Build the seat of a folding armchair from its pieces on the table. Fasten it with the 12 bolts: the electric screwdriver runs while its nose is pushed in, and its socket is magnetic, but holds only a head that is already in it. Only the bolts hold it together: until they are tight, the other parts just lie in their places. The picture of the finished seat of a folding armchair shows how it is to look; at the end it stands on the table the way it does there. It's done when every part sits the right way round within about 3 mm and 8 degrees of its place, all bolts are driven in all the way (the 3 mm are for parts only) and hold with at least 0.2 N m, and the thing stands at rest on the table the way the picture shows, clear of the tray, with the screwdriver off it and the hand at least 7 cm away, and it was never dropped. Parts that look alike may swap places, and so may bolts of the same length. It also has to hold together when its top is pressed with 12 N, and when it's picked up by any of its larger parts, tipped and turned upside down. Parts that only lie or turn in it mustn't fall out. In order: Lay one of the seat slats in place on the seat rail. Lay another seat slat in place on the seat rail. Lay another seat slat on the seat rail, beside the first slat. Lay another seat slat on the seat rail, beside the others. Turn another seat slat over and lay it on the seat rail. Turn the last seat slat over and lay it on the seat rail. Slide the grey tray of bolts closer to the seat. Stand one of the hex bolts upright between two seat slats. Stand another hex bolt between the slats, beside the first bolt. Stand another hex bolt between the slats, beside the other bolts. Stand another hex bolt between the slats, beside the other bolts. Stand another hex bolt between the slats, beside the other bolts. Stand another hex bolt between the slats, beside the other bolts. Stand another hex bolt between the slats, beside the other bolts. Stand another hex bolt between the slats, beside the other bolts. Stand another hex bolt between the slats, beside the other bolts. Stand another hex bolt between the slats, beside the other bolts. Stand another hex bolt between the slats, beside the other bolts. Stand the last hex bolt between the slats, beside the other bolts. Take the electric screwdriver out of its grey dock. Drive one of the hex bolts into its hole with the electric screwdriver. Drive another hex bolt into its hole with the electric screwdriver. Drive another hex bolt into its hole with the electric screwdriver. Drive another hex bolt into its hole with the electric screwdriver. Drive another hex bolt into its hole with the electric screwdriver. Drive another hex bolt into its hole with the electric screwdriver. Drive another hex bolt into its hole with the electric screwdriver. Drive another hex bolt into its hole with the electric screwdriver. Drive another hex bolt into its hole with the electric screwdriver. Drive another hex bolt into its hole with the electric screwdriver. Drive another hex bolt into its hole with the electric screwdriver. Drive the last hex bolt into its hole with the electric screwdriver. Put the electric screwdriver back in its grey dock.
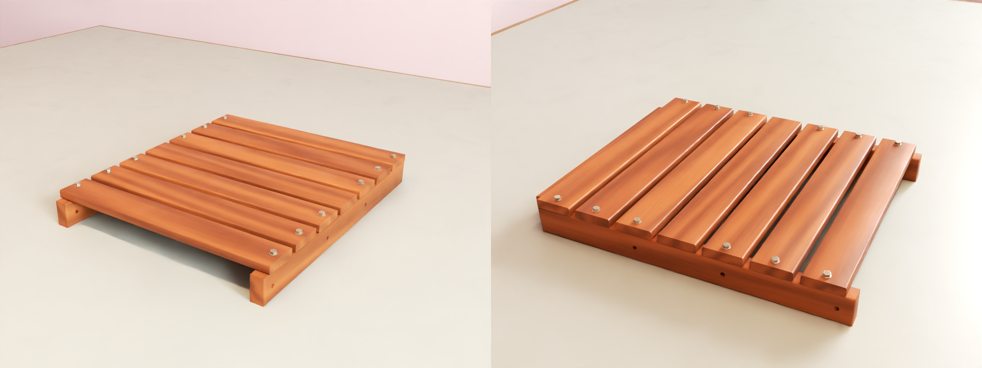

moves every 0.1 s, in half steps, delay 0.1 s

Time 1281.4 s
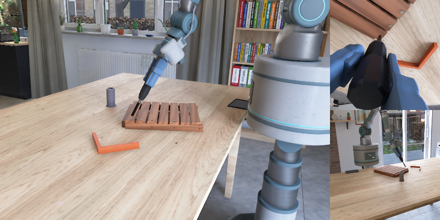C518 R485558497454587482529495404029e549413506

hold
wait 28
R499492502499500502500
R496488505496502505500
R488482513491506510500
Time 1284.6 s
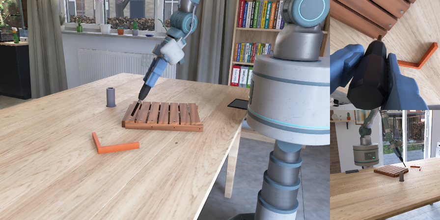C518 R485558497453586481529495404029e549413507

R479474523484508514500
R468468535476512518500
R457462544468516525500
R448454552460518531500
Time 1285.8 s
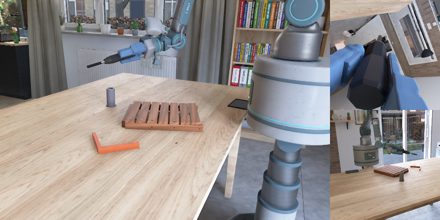C518 R451533529413513453526431433029e540438544

R467462539466502520500
R477474525475500514500
R485484517485500508500
R493490509493500504500
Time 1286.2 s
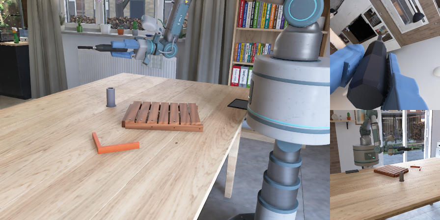C518 R444526537412491453535421450029e537447548

hold
hold
hold
R502496499499500502500
hold
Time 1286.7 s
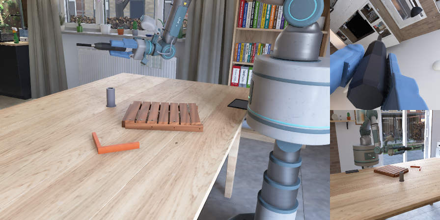C518 R443526538412490453536420451029e537447548

hold
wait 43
R502496499502500501500
R509496496504500499500
R518498495508500494500
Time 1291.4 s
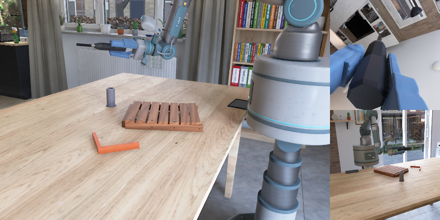C518 R444526538412490453536421450029e537447548

R529500491513500489500
R539502486518500486500
R546504484523500484500
R552506483528500481500
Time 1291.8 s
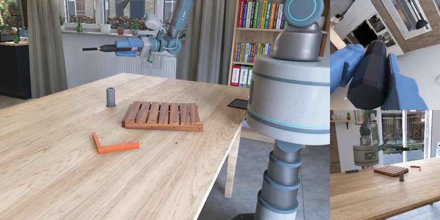C518 R452527535412506453527425440029e542436546

R555506482529498479500
R557506480527496476500
R555506480527494476500
R555506482529494479500
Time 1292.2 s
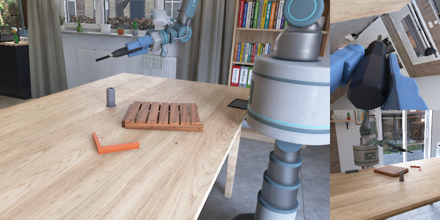C518 R464530531416531455516436425029e551422541

R552506483526494480500
R552506483524494480500
R555506482527494478500
R559506481527492478500
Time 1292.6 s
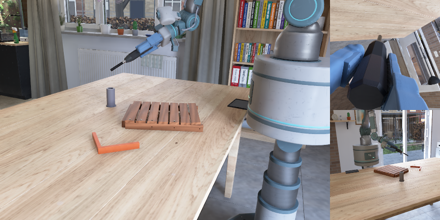C518 R475532528425553460510449414029e559411535

R559504483525492476500
R559506483525490476500
R557504482525490478500
R554502484522490479500
